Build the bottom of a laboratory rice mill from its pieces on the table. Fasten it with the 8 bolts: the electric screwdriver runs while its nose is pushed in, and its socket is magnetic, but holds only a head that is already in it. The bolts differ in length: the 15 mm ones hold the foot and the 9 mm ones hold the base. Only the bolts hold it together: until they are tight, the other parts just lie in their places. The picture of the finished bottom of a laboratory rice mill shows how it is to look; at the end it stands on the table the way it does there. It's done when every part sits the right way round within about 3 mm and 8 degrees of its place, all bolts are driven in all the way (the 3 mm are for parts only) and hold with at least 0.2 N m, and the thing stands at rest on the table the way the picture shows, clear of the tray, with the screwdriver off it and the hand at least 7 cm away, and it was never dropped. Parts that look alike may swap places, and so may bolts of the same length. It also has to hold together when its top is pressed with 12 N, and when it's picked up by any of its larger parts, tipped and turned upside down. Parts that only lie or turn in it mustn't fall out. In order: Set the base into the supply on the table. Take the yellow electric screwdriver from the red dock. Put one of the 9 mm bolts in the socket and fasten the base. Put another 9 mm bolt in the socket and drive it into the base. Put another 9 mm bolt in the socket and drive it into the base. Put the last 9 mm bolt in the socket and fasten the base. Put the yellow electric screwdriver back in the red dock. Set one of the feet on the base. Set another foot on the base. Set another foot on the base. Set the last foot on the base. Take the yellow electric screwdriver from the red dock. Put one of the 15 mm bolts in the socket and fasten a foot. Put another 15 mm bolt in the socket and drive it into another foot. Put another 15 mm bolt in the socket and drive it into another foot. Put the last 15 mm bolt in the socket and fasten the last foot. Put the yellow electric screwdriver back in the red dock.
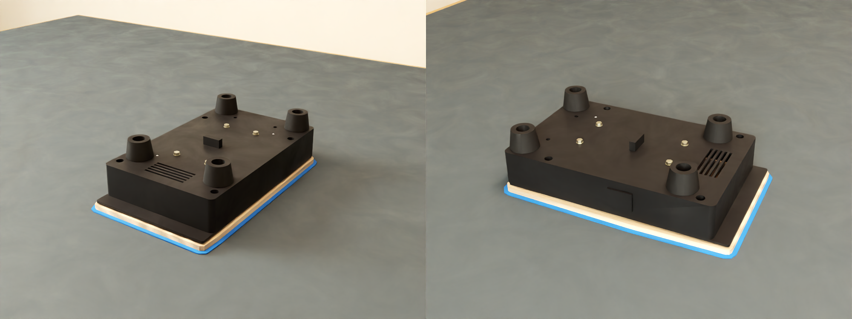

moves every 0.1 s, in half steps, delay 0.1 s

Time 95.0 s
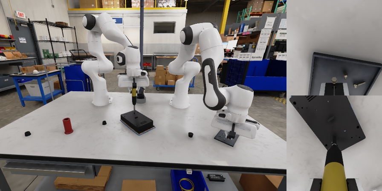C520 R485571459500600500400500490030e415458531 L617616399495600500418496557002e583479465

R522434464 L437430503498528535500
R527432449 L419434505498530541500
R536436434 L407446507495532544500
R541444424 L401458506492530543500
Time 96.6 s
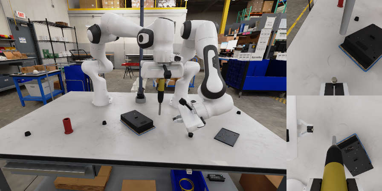C520 R523545405500600500400500490030e437480488 L537591403407537508504489599002e585475469

R512500495 L453508503488502520500
L471508503493502514500
L488506502
hold
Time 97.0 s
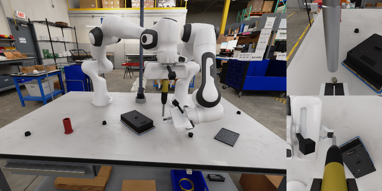C520 R526546403500600500400500490030e440483486 L527593403403523507508500600002e584480464

hold
hold
hold
hold
hold
hold
hold
R500498500
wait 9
R500500500
R500504503
R500510503
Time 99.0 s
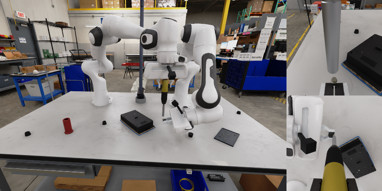C520 R526546403500600500400500490030e439482486 L526593403403522508508500600002e584480463

R500512503
R500510500
R500508500
R502506499
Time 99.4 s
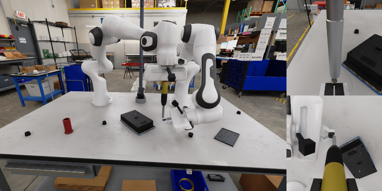C520 R526548404500600500400500490030e439482486 L526593403403522508508500600002e584480463

R503506500
R503504500
R501502502
R500502500500482500500
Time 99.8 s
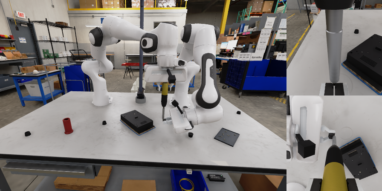C520 R526550403500600500400500490030e440483486 L526593403403522508508500600002e584480463

R500500500500444500500
R500500500500414500500
R501498502500404500500
R501498502502404499500
